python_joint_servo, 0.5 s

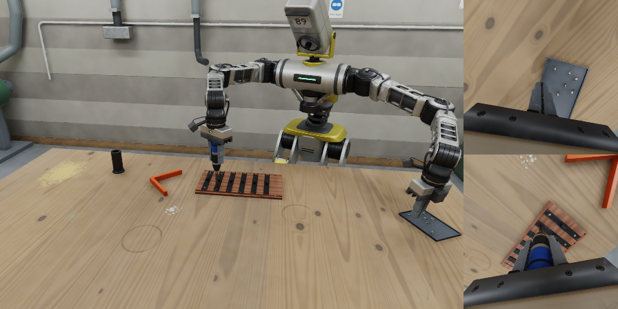R joints 94 16 -100 51 -81 86 49, 588 -140 130, -1 0 -100, -26 -97 0, 32. L joints 65 66 -70 64 -89 87 -134, 448 493 42, -7 -15 -99, -77 64 -4, 2. Torso joints 347. Base. Camera 1491 454 623, -79 -46 -40, -51 86 1
right.servo_j([1.640, 0.280, -1.744, 0.889, -1.416, 1.499, 0.859])
right.gripper.move(0.032)
left.servo_j([1.135, 1.148, -1.230, 1.110, -1.556, 1.517, -2.341])
left.gripper.move(0.002)
torso.move(0.347)
base.move(0.000, 0.000, 0.000)

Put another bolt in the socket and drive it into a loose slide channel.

right.servo_j([1.627, 0.278, -1.749, 0.884, -1.422, 1.486, 0.855])
right.gripper.move(0.022)
left.servo_j([1.107, 1.016, -1.174, 1.153, -1.335, 1.628, -2.096])
left.gripper.move(0.000)
